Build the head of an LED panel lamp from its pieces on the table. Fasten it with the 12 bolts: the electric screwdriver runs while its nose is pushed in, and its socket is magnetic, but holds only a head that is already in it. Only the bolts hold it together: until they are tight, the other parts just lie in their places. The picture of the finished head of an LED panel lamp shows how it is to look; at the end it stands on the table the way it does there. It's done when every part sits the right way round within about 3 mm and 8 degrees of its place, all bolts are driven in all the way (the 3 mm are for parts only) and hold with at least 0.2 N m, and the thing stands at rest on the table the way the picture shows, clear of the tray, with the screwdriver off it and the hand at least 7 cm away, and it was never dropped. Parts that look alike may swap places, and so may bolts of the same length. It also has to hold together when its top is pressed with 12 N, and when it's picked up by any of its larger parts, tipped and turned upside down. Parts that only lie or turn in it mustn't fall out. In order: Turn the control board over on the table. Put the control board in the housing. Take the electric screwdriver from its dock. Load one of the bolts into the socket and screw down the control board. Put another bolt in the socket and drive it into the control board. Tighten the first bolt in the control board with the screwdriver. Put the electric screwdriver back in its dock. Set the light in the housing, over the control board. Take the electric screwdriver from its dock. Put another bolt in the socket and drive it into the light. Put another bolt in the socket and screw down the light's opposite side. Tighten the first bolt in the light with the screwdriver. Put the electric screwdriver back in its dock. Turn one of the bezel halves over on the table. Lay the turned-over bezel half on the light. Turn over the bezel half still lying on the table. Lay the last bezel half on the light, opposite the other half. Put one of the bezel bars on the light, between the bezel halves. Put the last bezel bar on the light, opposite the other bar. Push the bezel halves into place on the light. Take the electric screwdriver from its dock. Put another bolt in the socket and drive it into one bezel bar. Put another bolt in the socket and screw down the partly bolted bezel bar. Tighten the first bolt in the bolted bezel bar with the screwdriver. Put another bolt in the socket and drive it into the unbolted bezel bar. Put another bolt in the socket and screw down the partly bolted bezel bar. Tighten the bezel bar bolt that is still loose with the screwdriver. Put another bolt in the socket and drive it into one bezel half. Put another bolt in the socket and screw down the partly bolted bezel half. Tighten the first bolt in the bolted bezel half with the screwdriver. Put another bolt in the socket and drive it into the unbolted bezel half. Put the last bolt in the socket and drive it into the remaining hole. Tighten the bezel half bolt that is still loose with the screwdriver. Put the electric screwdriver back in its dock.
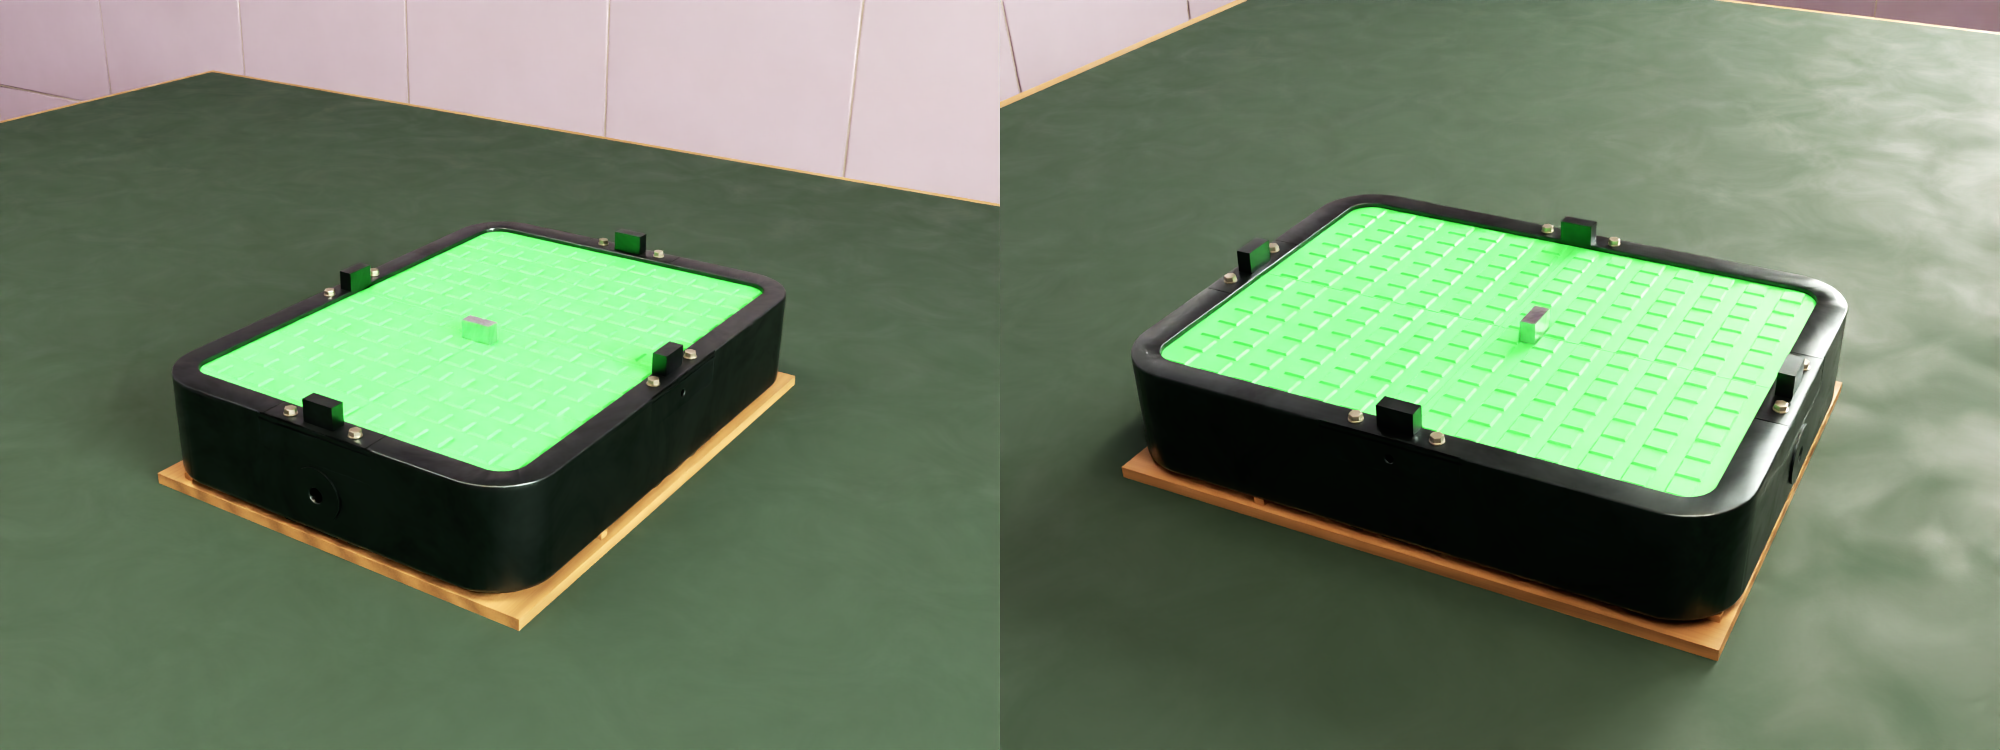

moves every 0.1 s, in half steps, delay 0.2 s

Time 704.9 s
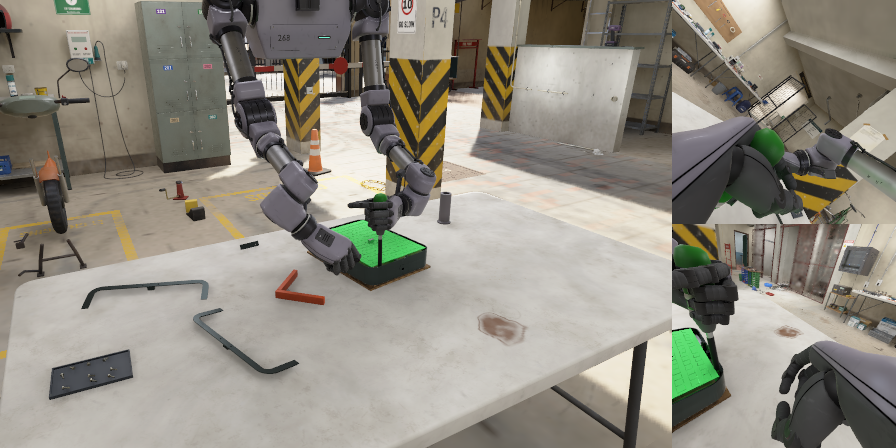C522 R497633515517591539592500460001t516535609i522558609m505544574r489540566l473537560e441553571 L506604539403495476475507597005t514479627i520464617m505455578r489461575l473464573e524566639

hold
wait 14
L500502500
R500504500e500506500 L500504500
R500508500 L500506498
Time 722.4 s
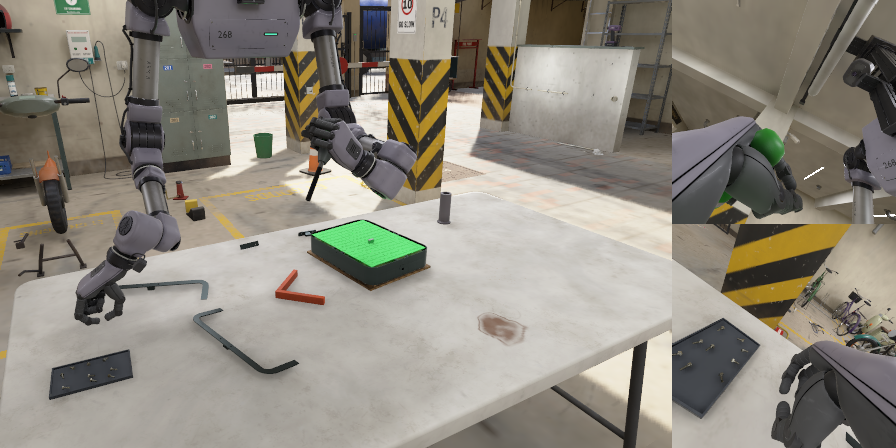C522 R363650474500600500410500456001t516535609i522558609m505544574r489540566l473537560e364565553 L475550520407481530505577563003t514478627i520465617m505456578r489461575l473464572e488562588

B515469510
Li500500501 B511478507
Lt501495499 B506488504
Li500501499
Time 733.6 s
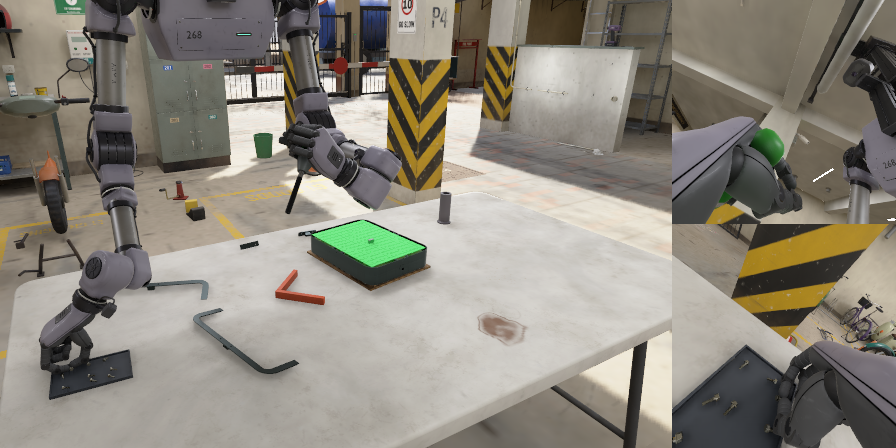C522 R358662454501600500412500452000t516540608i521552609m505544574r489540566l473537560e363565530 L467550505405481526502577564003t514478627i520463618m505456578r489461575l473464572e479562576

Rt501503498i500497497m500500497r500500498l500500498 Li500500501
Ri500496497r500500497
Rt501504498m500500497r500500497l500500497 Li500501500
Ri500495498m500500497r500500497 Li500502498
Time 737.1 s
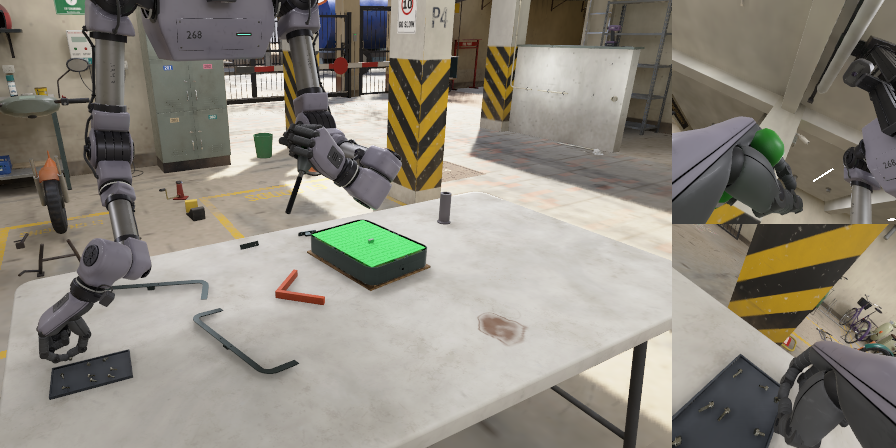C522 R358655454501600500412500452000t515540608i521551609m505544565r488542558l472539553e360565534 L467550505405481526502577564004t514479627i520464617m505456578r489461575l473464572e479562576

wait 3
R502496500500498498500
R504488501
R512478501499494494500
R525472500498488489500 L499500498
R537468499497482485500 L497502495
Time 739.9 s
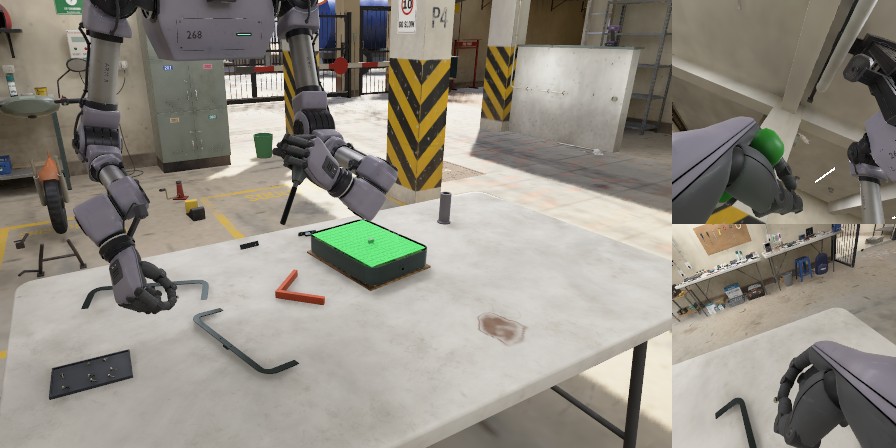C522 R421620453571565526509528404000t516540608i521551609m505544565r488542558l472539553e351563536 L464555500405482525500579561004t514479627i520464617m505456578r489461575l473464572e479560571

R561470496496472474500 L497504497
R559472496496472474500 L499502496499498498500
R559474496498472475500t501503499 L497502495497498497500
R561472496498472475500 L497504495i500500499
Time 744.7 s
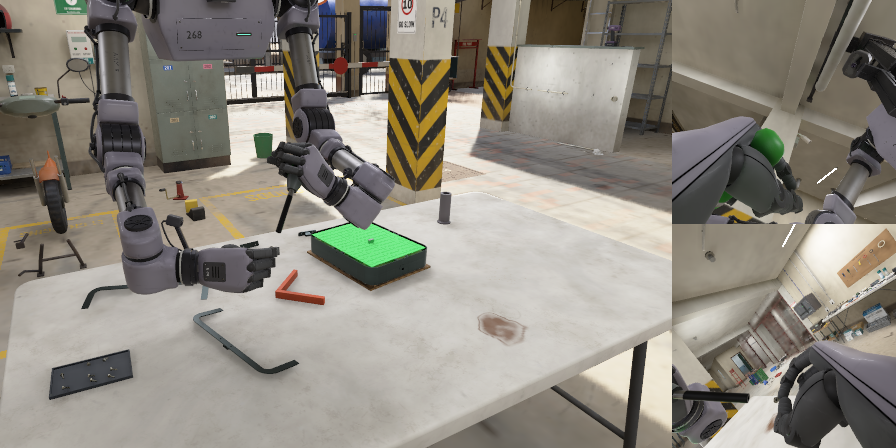C522 R467595456573515567568478430000t516540608i521551609m505544565r488542558l472539553e380558503 L462558497404482523499581559005t514479627i520464617m505456578r489461575l473464572e479559567

hold
R500500500
hold
hold
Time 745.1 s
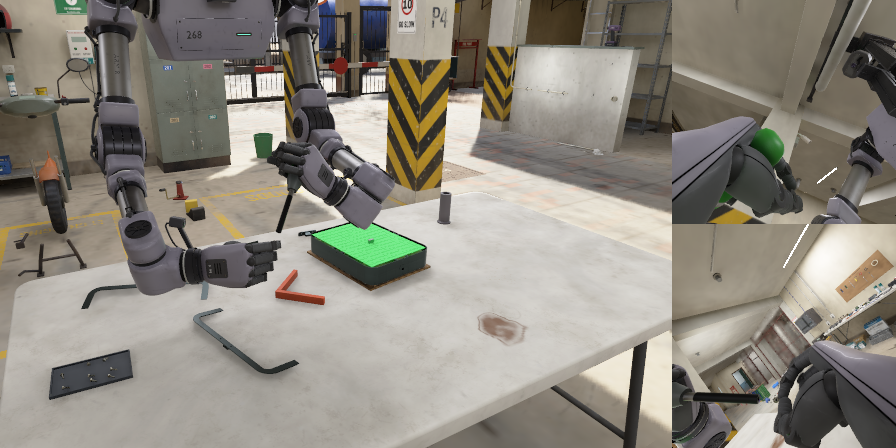C522 R468594457576511564565474428000t516540608i521551609m505544565r488542558l472539553e380558504 L462558497404482523499581559005t514479627i520464617m505456578r489461575l473464572e479559567

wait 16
R500498500500502502500
R499496504
R501496506499504504500
R502492507497508505500
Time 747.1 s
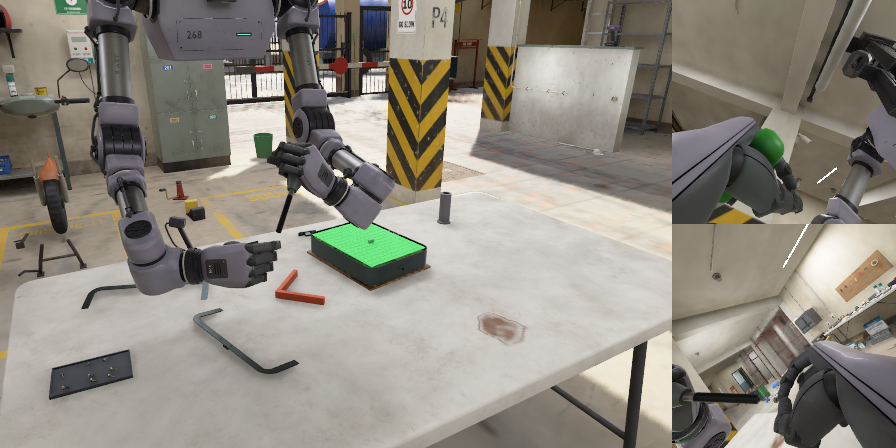C522 R468594457576512564564474428000t516540608i521551609m505544565r488542558l472539553e379559505 L462558497404482523499581559005t514479627i520464617m505456578r489461575l473464572e479559567

R503492511497508505500
R502492511497508505500
R502492509496508507500
R501492506496508507500
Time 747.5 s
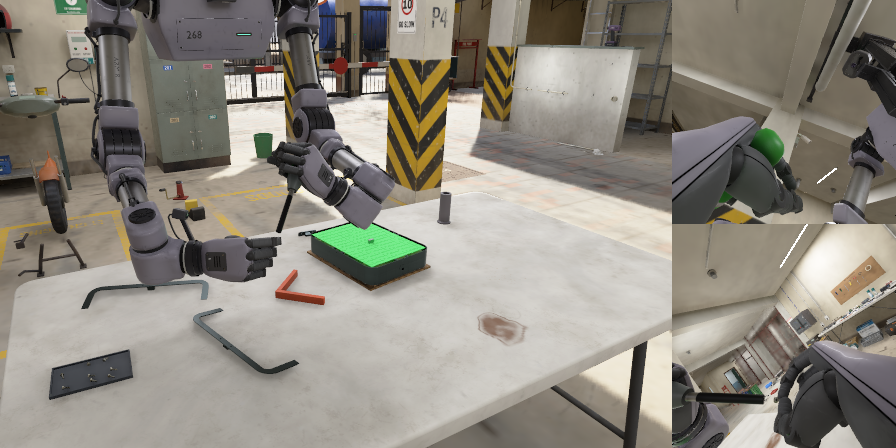C522 R468593459579516560562476425000t516540608i521551609m505544565r488542558l472539553e376562512 L462558497404482523499581559005t514479627i520464617m505456578r489461575l473464572e479559567

R501494506496508507500
R501496504496508507500
R501496504497508505500
R500496502499508506500
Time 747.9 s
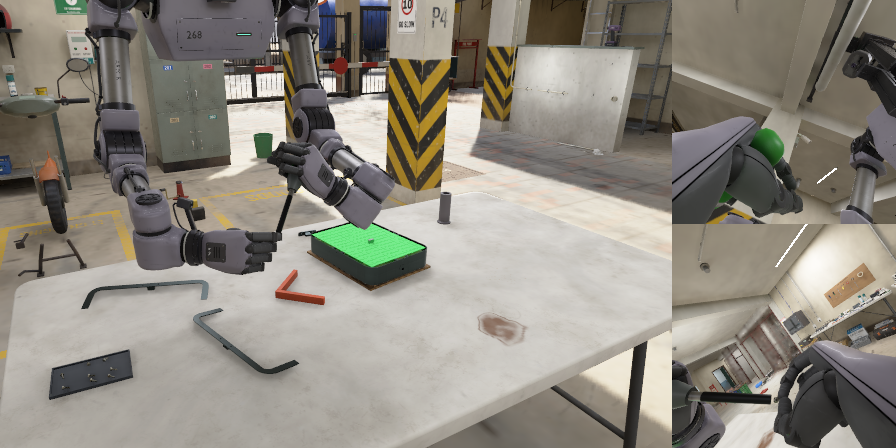C522 R468592460581522555559477422000t516540608i521551609m505544565r488542558l472539553e374564518 L462558497404482523499581559005t514479627i520464617m505456578r489461575l473464572e479559567

R500496500499506506500 Li500499500
R502498500497506505500
R504500501497506505500 Li500501500
R503500503499506504500 Li500501500
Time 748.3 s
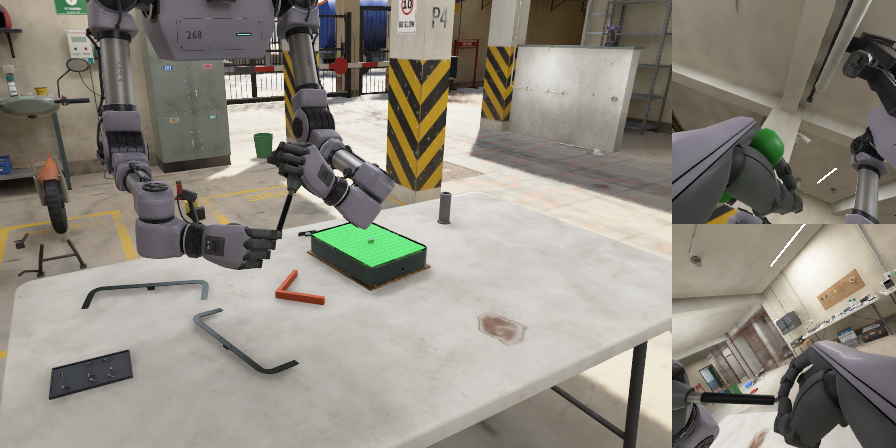C522 R468591460582526550556478420000t516540608i521551609m505544565r488542558l472539553e374565522 L462558497404482523499581559005t514479627i520463617m505456578r489461575l473464572e479559567

R501500502499504504500
R502500500497504503500 Li500501499
R502500500497504505500
R502498500499506506500
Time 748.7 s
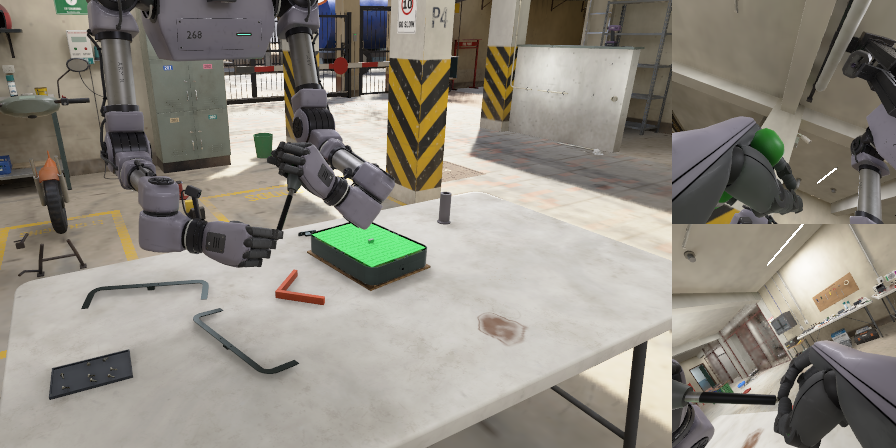C522 R469591460583530546553479418000t516540608i521551609m505544565r488542558l472539553e374565525 L462558497404482523499581559005t514479627i520463618m505456578r489461575l473464572e479559567

R501500502499506506500
R501500502499506506500
R501500502497506505500
R501498502497506505500
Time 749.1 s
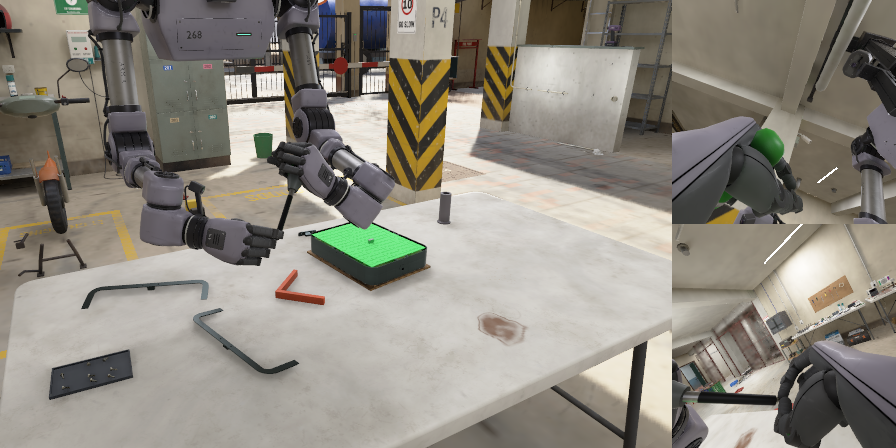C522 R469591460584534543551480416000t516540608i521551609m505544565r488542558l472539553e375566529 L462558497404483522499581559004t514479627i520464617m505456578r489461575l473464572e479559567

R501498502496508507500
R500496502498508508500
R498498501498508508500
R498498500496508507500
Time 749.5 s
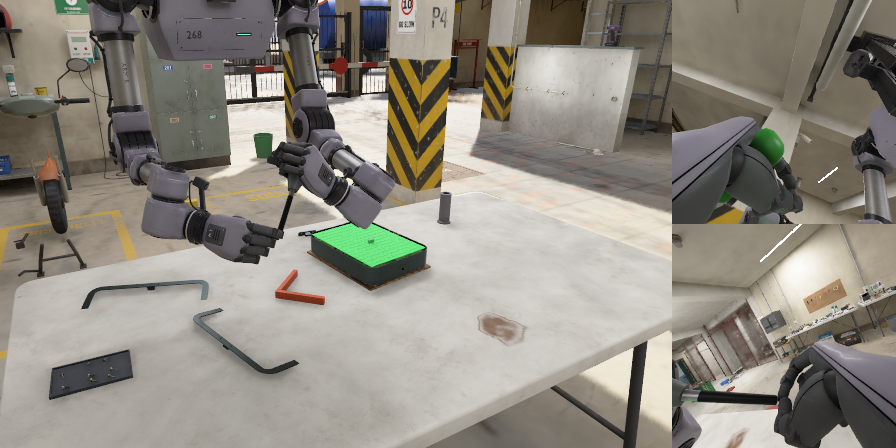C522 R469591461584539537547480414000t515540608i521551609m505544565r488542558l472539553e376566533 L462558497404483522499581559004t514479627i520464617m505456578r489461575l473464572e479559567

R498498500497506505500
hold
hold
Lt500494499
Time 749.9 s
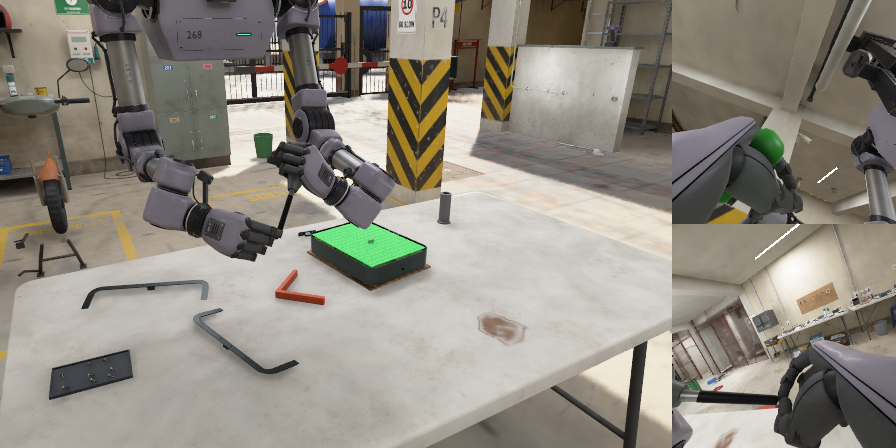C522 R468591460584543533544481412000t515540608i521551609m505544565r488542558l472539553e377566536 L462558497404483522499581559004t514479627i520464617m505456578r489461575l473464572e479559567

hold
hold
Lt500497500
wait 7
R500500500500502502500t502502499i500497498
R499500498m500500501
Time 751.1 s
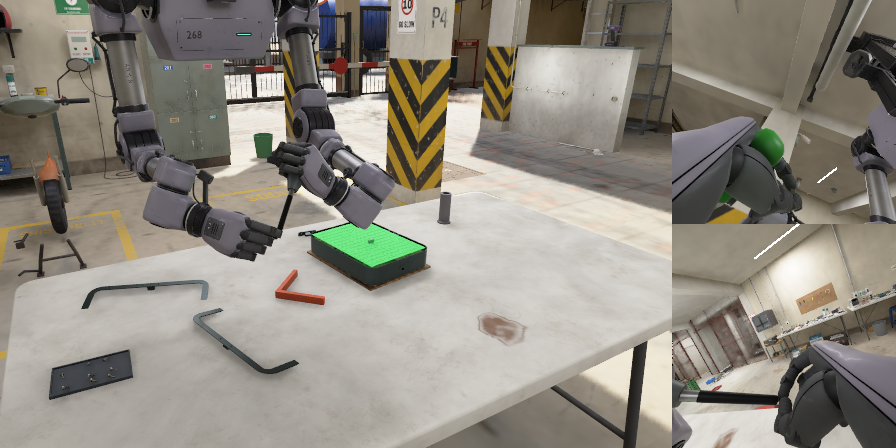C522 R468591460584543533544481412000t515540608i521550609m505544565r488542558l472539553e377566536 L462558497404482523499581559003t514478627i520464617m505456578r489461575l473464572e479559567

R499500498500502502500t501501500i500498499r500500501l500500501
R499502496500502502500m500500502
Rr500500502l500500502
R499504496500502502500
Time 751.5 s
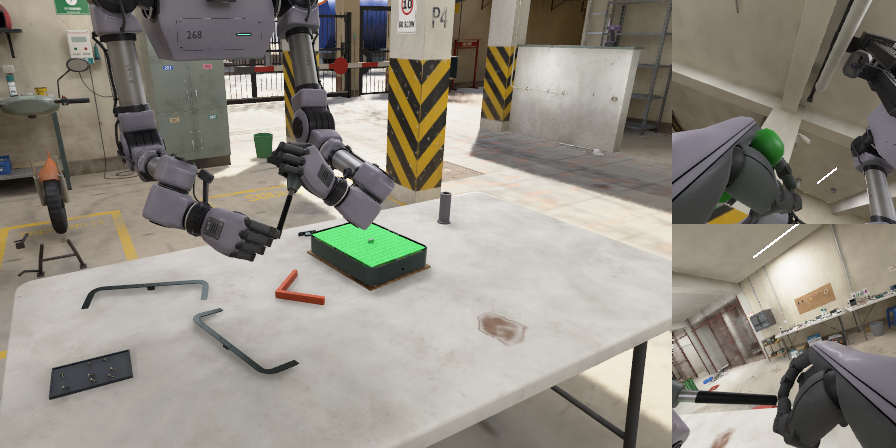C522 R468591460584545531543481412000t516540608i521551609m505544566r488542559l472539553e378566537 L462558497404482523499581559003t514478627i520464617m505456578r489461575l473464572e479558567

Rm500500501l500499501
R499502498t500502499i500499500
Rm500500501
Rr500499501
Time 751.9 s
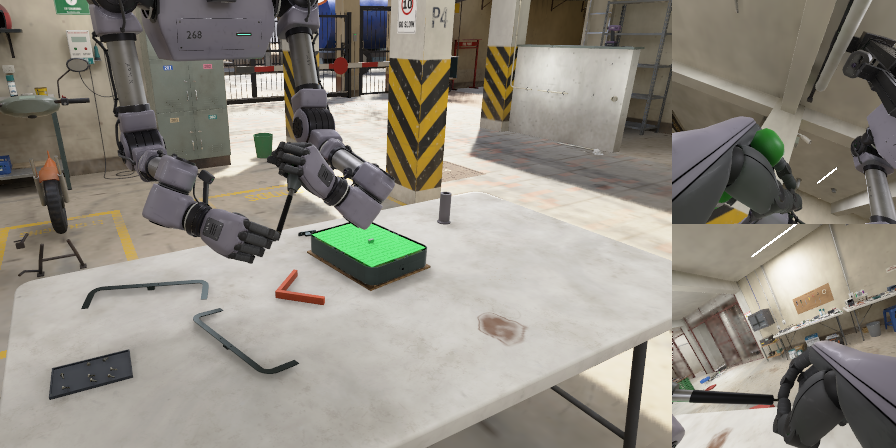C522 R468592459584546530543481411000t516540609i521550608m505544568r488542560l473538555e378566537 L462558497404482523499581559003t514478627i520464617m505456578r489461575l473464572e479559567

Rt500502499m500500501
hold
Rl500500501 Lt499496500
R502500500
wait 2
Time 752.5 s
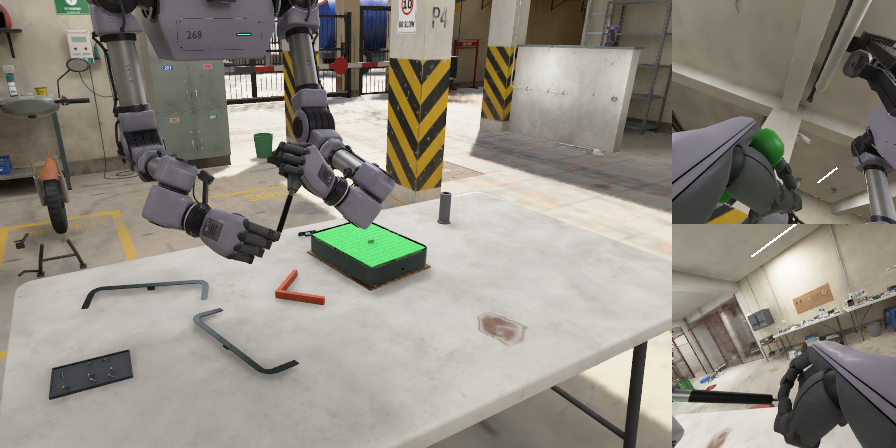C522 R468592459584546530543481411000t516541608i521549609m505544569r489541561l473538555e378566537 L462558497404482523499581559003t513478627i520464617m505456578r489461575l473464572e479559567

Lt500495500
hold
hold
hold
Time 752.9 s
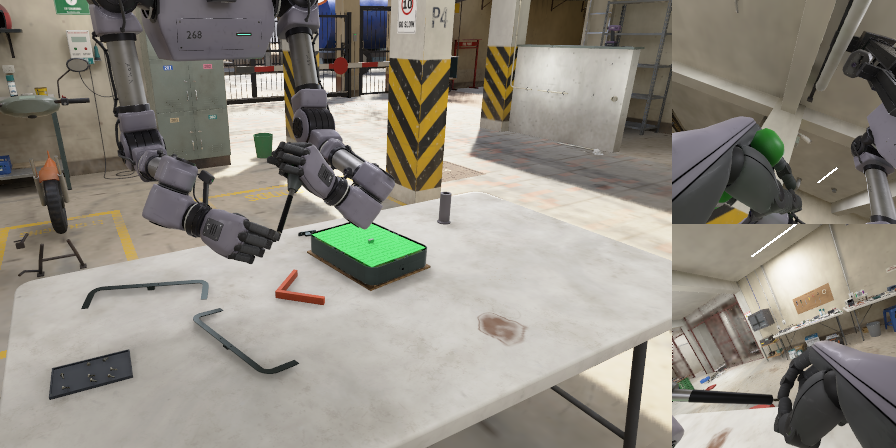C522 R468592459584546530543481411000t516541608i521549609m505544569r489541561l473538556e378566537 L462558497404483522499581559004t513479627i520464617m505455578r489461575l473464572e479559567

hold
hold
Lt501495499
hold
hold
Lt500497500
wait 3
Rt500499500i500501500m500500501r500500501l500500501
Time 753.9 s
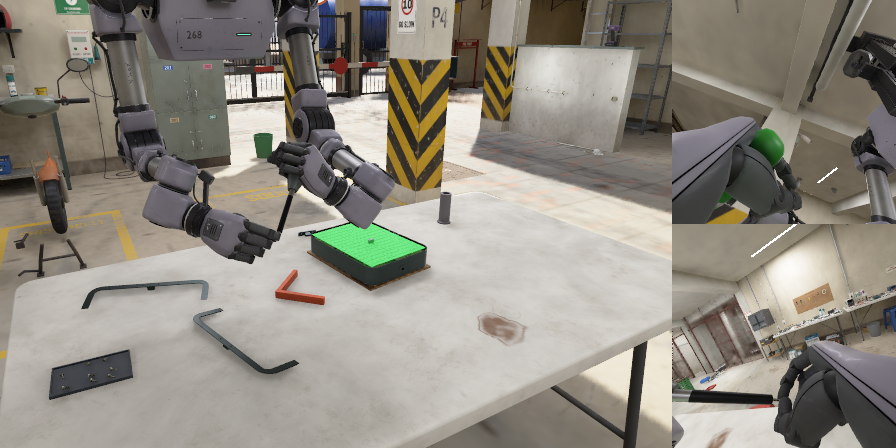C522 R468592459584546530543481411000t516541608i521549609m505544569r489541561l473538556e378566537 L462558497404483522499581559003t514477626i520464617m505456578r489461575l473464572e479559567

Rt500496500i500506500m500500504r500500503l500499502
Rt500494501i501508501m500500505r500499505l500499503
Ri501507501
Rr500500502l500500502
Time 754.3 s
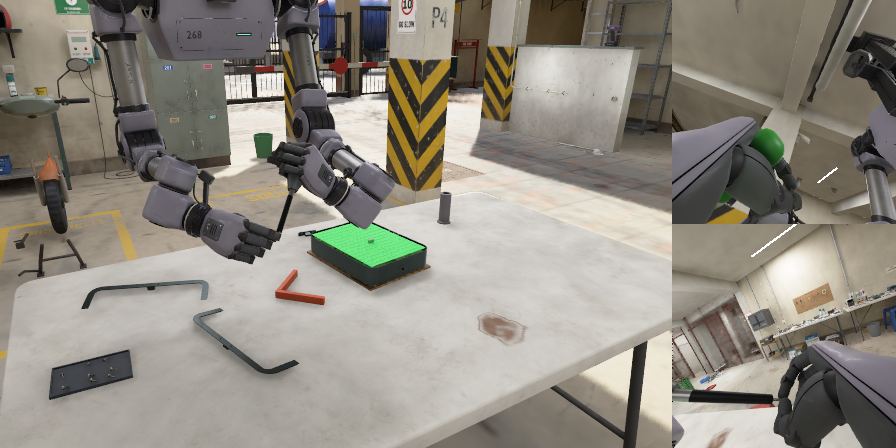C522 R468592459584546531543481411000t515537608i522555609m505544572r489540564l473537558e378566537 L462558497404482523499581559003t514477626i520464617m505456578r489461575l473464572e479559567

Rt500499500
R499504496
R496508491
R497512487498498501500 L500500500500498498500
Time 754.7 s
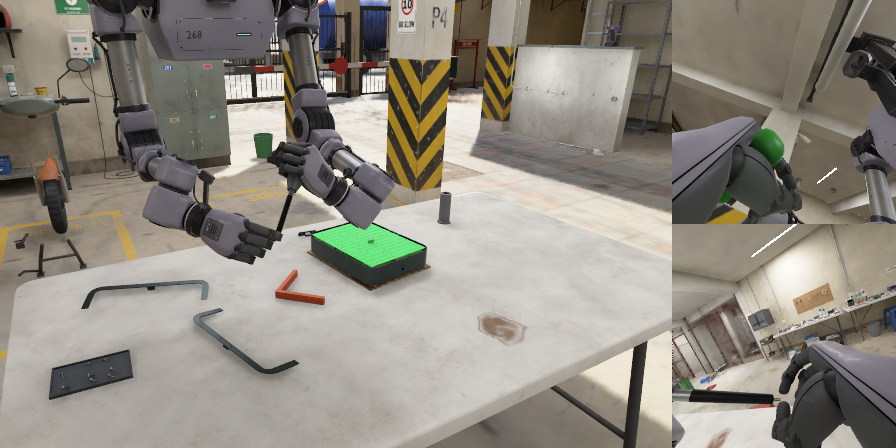C522 R468592459584546530543481411001t515535609i522558610m505544574r489540566l473537560e378566537 L462558497404482523499581559003t514477626i520464617m505456578r489461575l473464572e479559567

R500516484496496501500 L502502500504498499500
R506520483489494502500 L506506501509496498500
R514524485485490503500 L508508500512492495500
R523528491478484505500 L512514501516488494500
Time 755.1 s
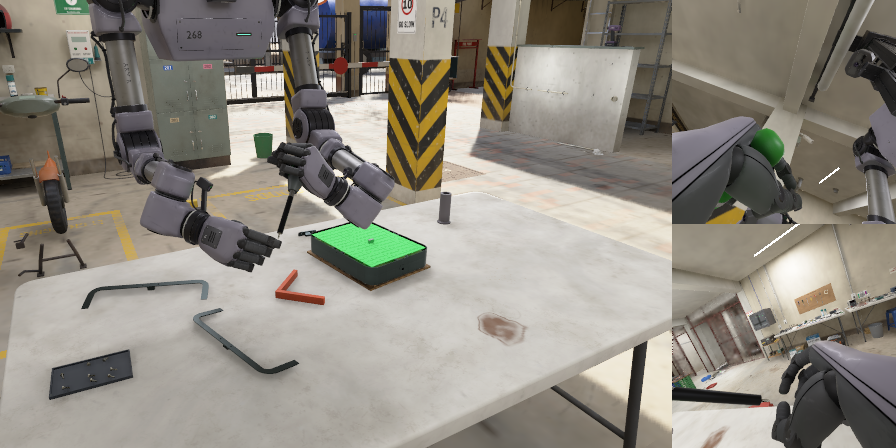C522 R468596456582547531545478413001t515535609i522558610m505544574r489540566l473538560e377566532 L462559497404482521498579561003t514477627i520464617m505456578r489461575l473464572e478559568

R528528494474480506500 L516516504522488495500
R531526499472478506500 L514520501524486495500
R531526501470478505500 L513520499524486495500
R529526501470478505500 L513522497522486495500
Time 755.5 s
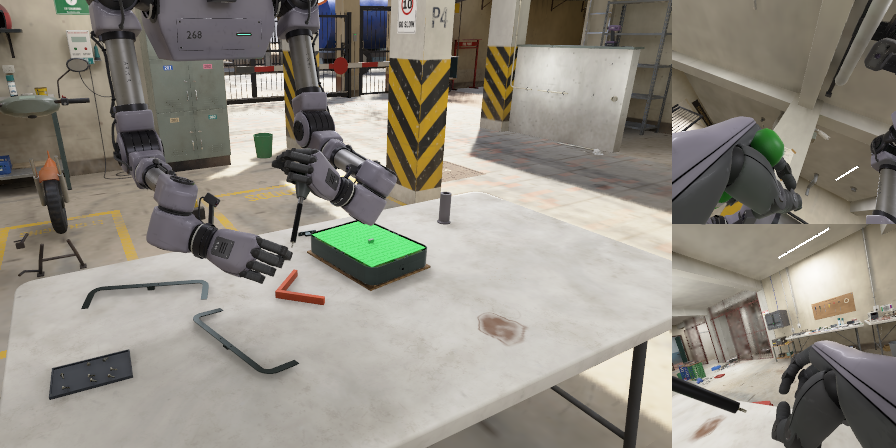C522 R473602455576556533557466425001t515535609i522558610m505544574r489540566l473538560e382564524 L465563497402483509495569572003t514477627i520464617m505456578r489461575l473464572e478562576

R528524503470476505500 L514524495523486497500
R526522502469476507500 L514528493523484497500
R524520502469478507500 L513528491523484497500
R522520501469478507500 L511530490525486500500
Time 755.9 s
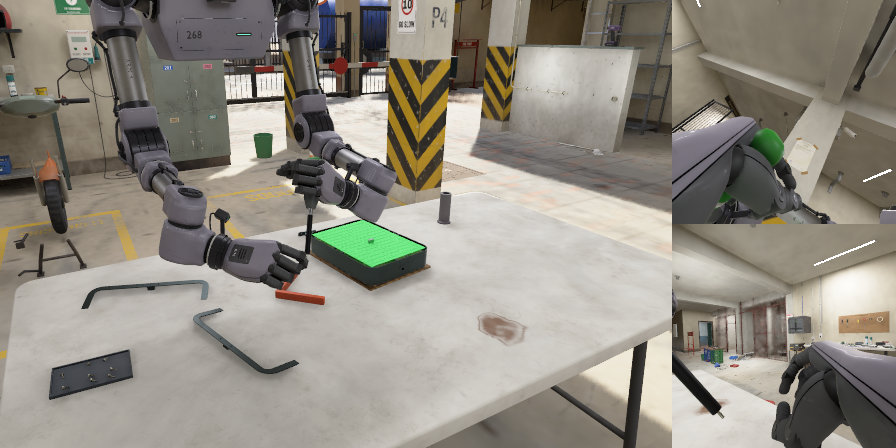C522 R479608455568566531570454445001t515535609i522558610m505544574r489540566l473538560e388562517 L468568495401484496488556582003t514477627i520464617m505456578r489461575l473464572e478564583

R520518503470478505500 L509532488525486500500
R520516503470480505500 L510534486525486500500
R521516505469478507500 L513534482527486500500
R521516505471478507500 L513536482527486500500
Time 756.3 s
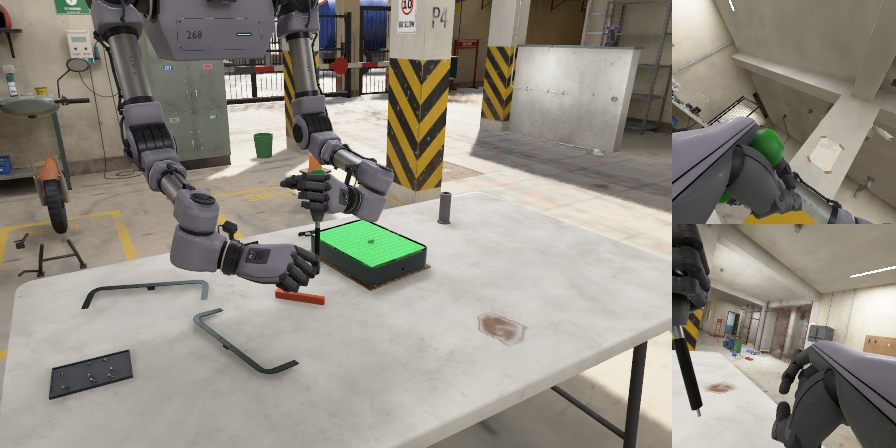C522 R483612456561575525579447468001t515535609i522558610m505544574r489540566l473538560e394559512 L470575492402486484479540589003t514477627i520464617m505456578r489461575l473464572e476565587

R520514503471478507500 L511536482525486500500
R517514504471478507500 L509538480525488500500
R517512504472476506500 L509536480525488500500
R519512505472476506500 L509536480525486500500
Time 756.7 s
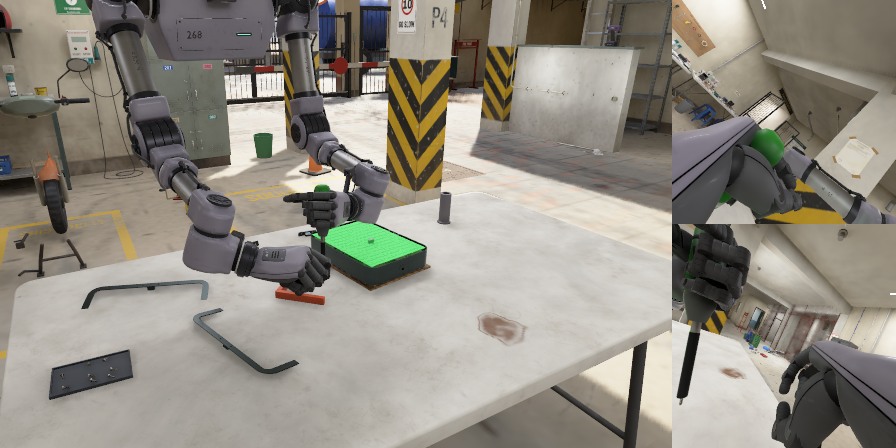C522 R487616456553583517585447493001t515535609i522558610m505544574r489540566l473538560e401555508 L472583488405489472470522593003t514477627i520464617m505456578r489461575l473464572e475565588

R516510504474478506500 L509534482523488499500i500501500
R509508504483486504500 L505522489515492499500
R504502501
Li500502499
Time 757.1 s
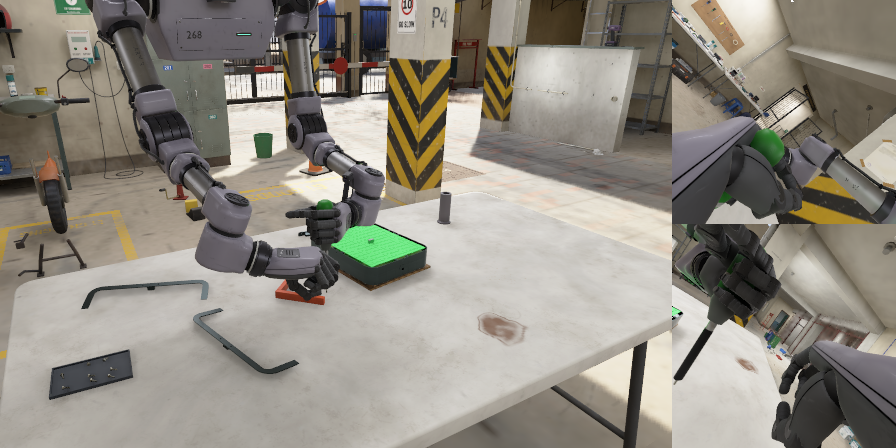C522 R490618457548587510586451515001t515535609i522558610m505544574r489540566l473538560e406552505 L474590484407492463463508593003t514477627i520464618m505456578r489461575l473464572e473565588

hold
L500498498
Li500501499
hold
L500500500502500499500
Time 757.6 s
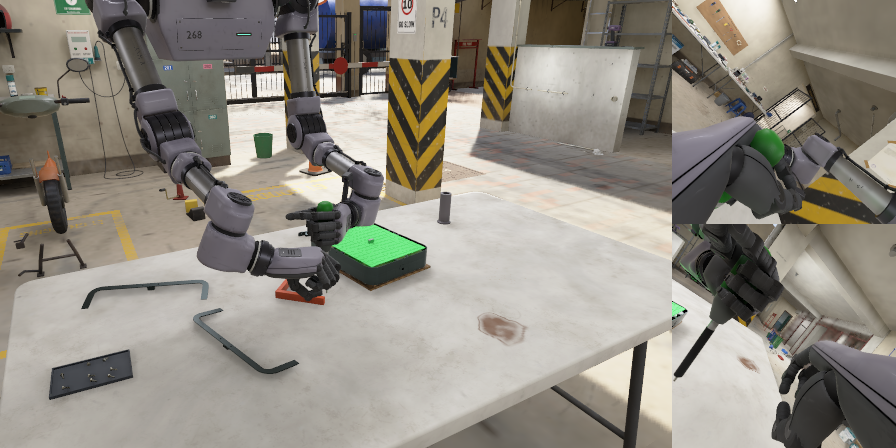C522 R490618457548587510586451516001t515535609i522558610m505544574r489540566l473538560e406552505 L474590484407493463462508592002t514477627i520464617m505456578r489461575l473464572e472565588

hold
hold
hold
hold
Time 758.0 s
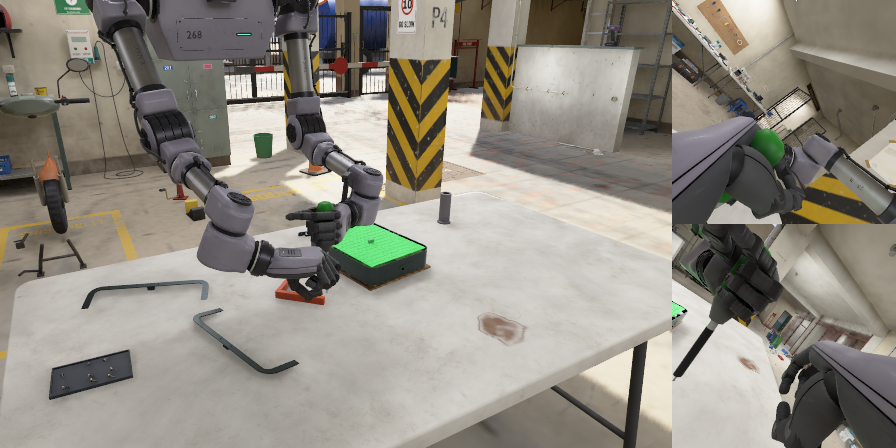C522 R490618457548587510586451516001t515535609i522558610m505544574r489540566l473538560e406552505 L474591484407493463462507592002t514477627i520465617m505456578r489461575l473464572e472565589

hold
B499501500
B495505500
B488510500
B482516500
B476521500
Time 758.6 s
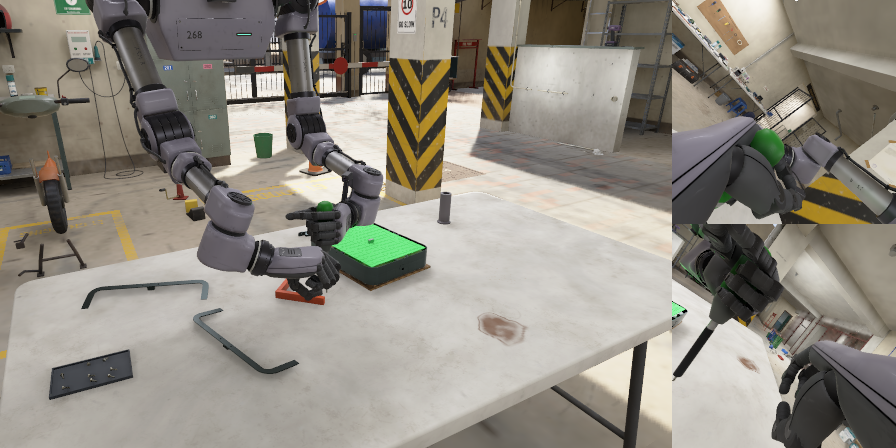C522 R490618458548587509586451516001t515535609i522558610m505544574r489540566l473538560e406552508 L474590485407493463462507592002t514477627i520465617m505456578r489461575l473464572e473565591

B471526501
B465530501
B461534500
B457538500
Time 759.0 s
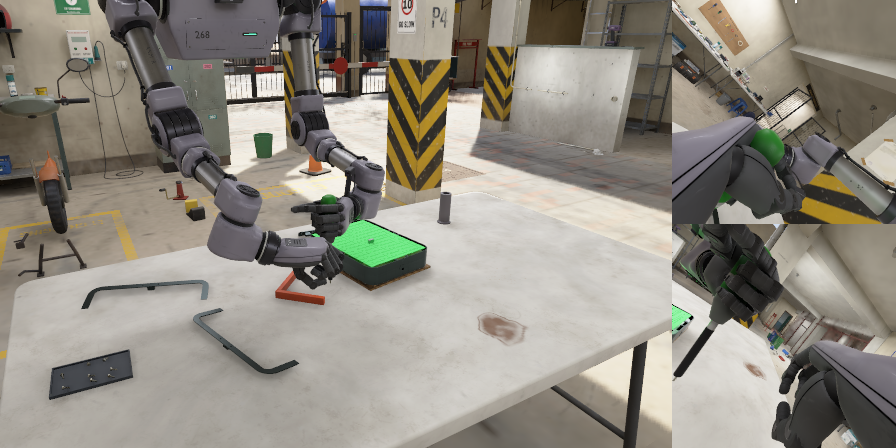C522 R493618473548587510586451516001t515535609i522558610m505544574r489540566l473538560e409552523 L477590500407493463462507592002t514477627i520465617m505456578r489461575l473464572e475565607

B454541501
B451543501
B448546500
Lt499496500 B447547500
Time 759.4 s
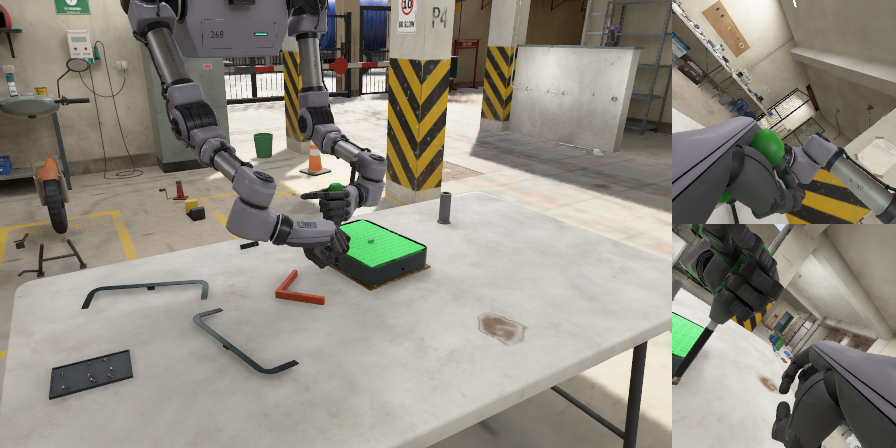C522 R496618498548587510586451516001t515535609i522558610m505544574r489540566l473538560e413552549 L480590525407493463462507592002t514477627i520465617m505456578r489461575l473464572e478565633

B445549501
B445548501
Lt500496500 B446547501
B447546500
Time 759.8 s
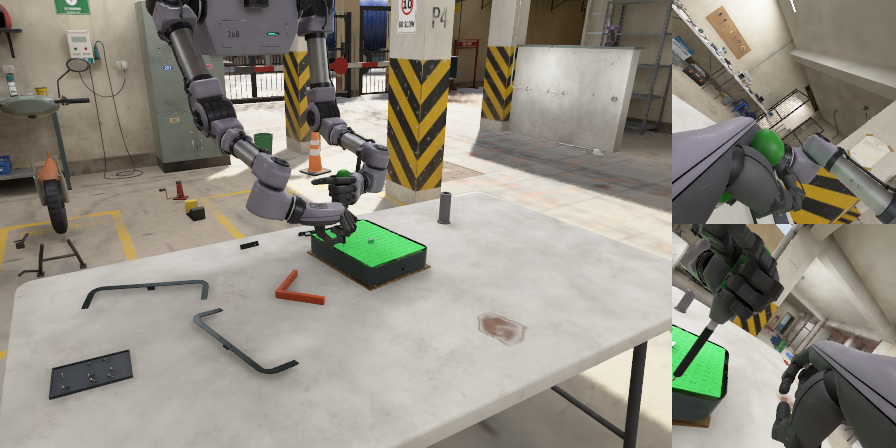C522 R501618529548587510586451516001t515535609i522558610m505544574r489540566l473538560e417552580 L485590555408493463462507592003t513478627i520464617m505456578r489461575l473464572e483565664

Li500500501 B449545500
B452542501
Li500501499 B455540501
Lt501496500i500503498 B460536501
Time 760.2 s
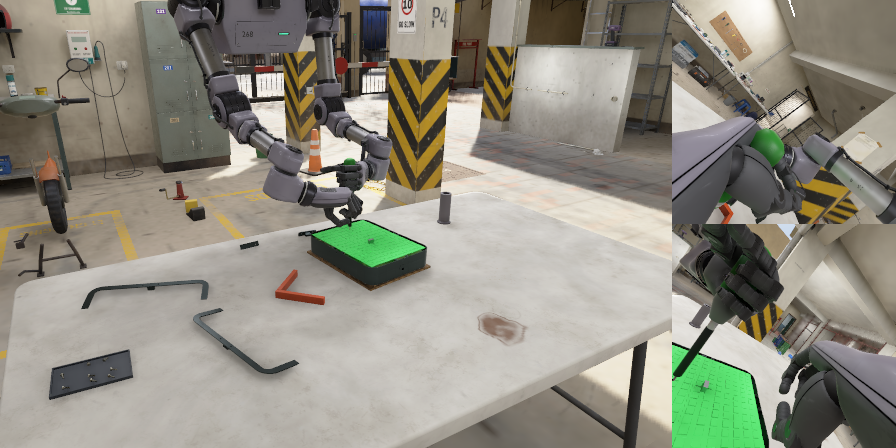C522 R505618558548587510586451516001t515535609i522558610m505544574r489540566l473538560e421552609 L489591585408493462462507592004t513478627i520463618m505456578r489461575l473464572e487565693

Li500502498 B464532500
Lt501495500i500501500 B468528500
B473524500
B480518500
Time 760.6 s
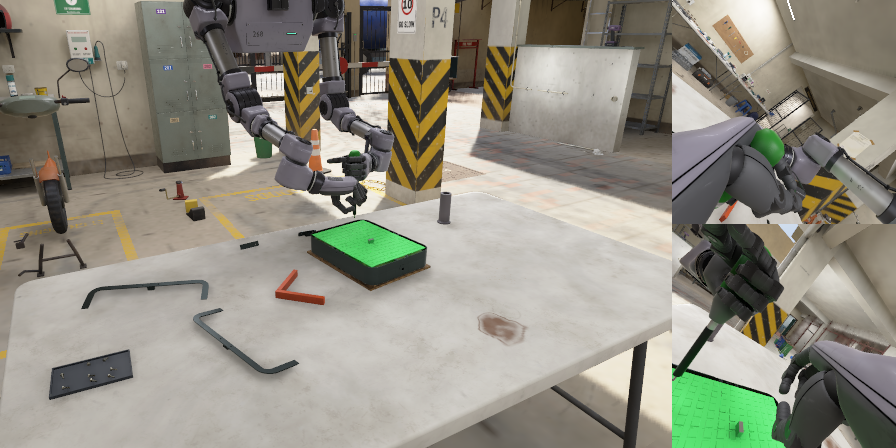C522 R509618581548587510586451516001t515535609i522558610m505544574r489540566l473538560e424552630 L492590607408493462462507592003t514478627i520465617m505456578r489461575l473464572e490565714

R501498496 Li500502498 B485513500
B491508500
Li500501499
Li500499501
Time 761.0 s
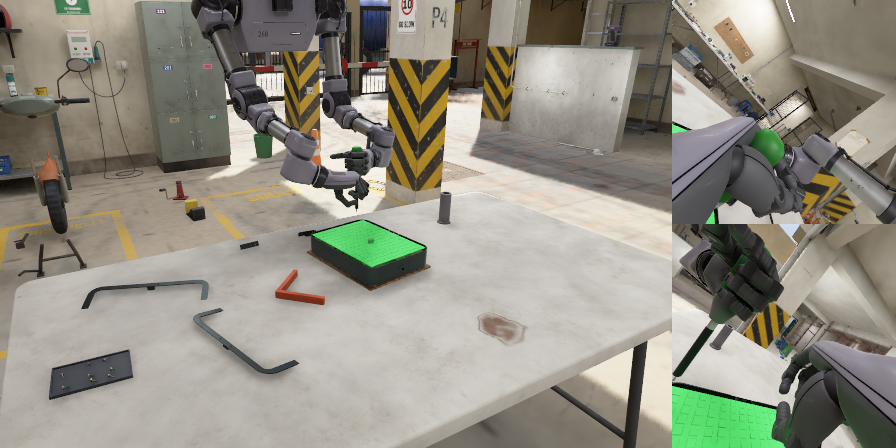C522 R510618592548587510586451516001t515535609i522558610m505544574r489540566l473538560e425552639 L494590618408493462462507592003t514478627i520464617m505456578r489461575l473464572e491565723

hold
Li500501500
Li500502499
hold
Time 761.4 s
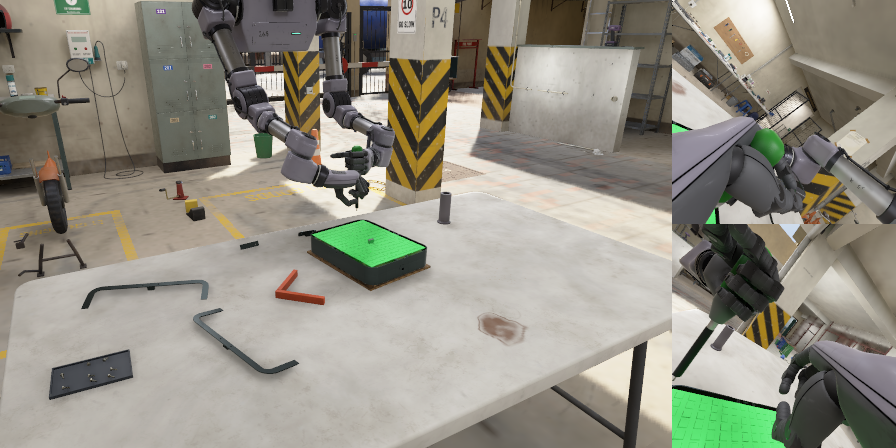C522 R510618592548587510586451516001t515535609i522558610m505544574r489540566l473538560e425552639 L494590618408493462462507592004t514478627i520463618m505456578r489461575l473464572e491565723

hold
hold
hold
hold
hold
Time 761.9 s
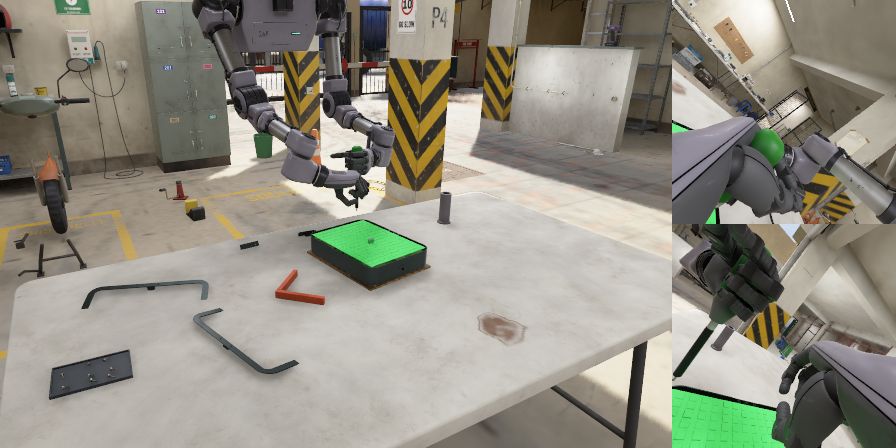C522 R510618592548587510586451516001t515535609i522558610m505544574r489540566l473538560e425552639 L494590619408493462462507592004t514478627i520464618m505456578r489461575l473464572e491565723

hold
hold
hold
hold
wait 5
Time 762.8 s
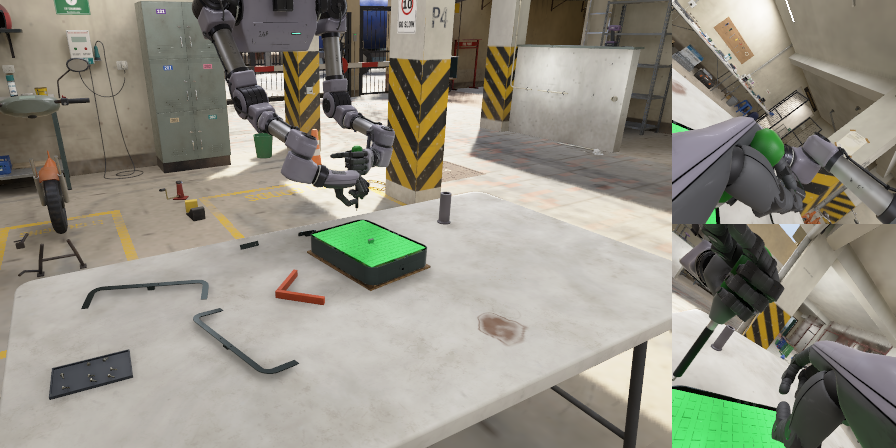C522 R510618592548587510586451516001t515535609i522558610m505544574r489540566l473538560e425552639 L494590619408493462462507592004t514478627i520464618m505456578r489461575l473464572e491565723

hold
hold
hold
hold
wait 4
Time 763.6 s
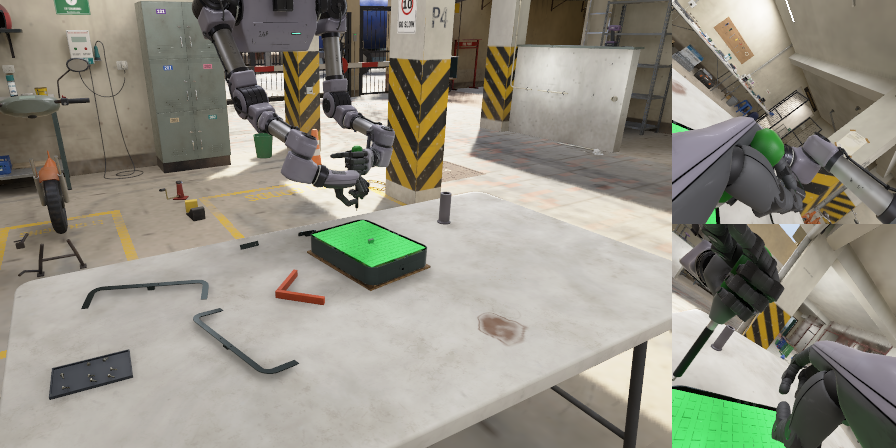C522 R510618592548587510586451516001t515535609i522558610m505544574r489540566l473538560e425552639 L494590619408493462462507592004t514478627i520464618m505456578r489461575l473464572e491565723

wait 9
Li500502499
hold
hold
hold
hold
hold
hold
hold
hold
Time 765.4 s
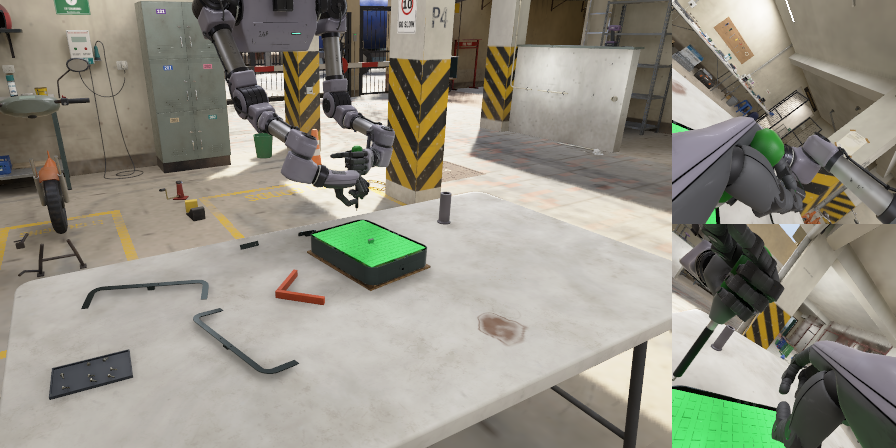C522 R510618592548587510586451516001t515535609i522558610m505544574r489540566l473538560e425552639 L494590619408493462462507592004t514478627i520464618m505456578r489461575l473464572e491565723

hold
hold
hold
hold
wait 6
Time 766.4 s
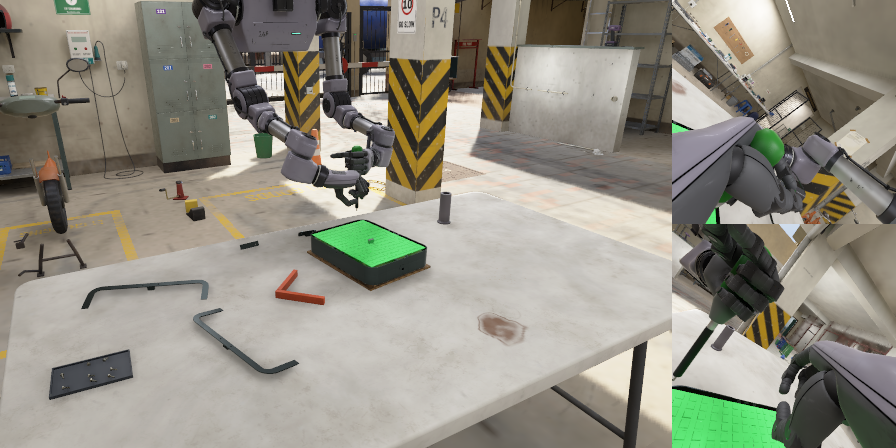C522 R510618592548587510586451516001t515535609i522558610m505544574r489540566l473538560e425552639 L494590619408493462462507592004t514478627i520464618m505456578r489461575l473464572e491565723

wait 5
L500504500
L498512501
L498522501
L498530501500502498500
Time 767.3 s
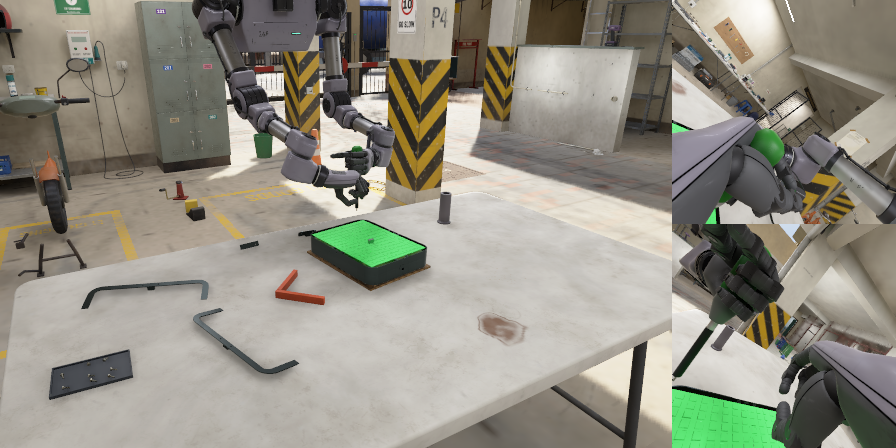C522 R510618592548587510586451516001t515535609i522558610m505544574r489540566l473538560e425552639 L494591619408493462462507592004t514478627i520464618m505456578r489461575l473464572e491565723

L498532500
L498530500500502500500
L500528500
L502522500
